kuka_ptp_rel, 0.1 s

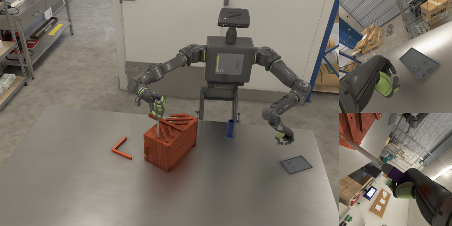R joints 82 46 -47 43 -54 64 27, 715 -376 1137, 98 16 -14, -18 98 -10, 0, tips 35 63 102, 20 37 69, 5 36 68, -9 33 64, -21 38 54. L joints 75 36 -84 84 53 -114 145, 531 296 838, 10 2 -99, 18 -98 0, 1, tips 18 -35 107, 19 -58 107, 6 -44 74, -10 -40 66, -21 -40 59. Torso joints 366. Base. Camera 1960 -254 2090, -80 -5 -60, -7 100 1

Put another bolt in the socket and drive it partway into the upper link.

R: PTP_REL {A1 -0.03, A2 -0.02, A3 0.01, A4 -0.06, A5 0.02, A6 0.01, A7 -0.07}
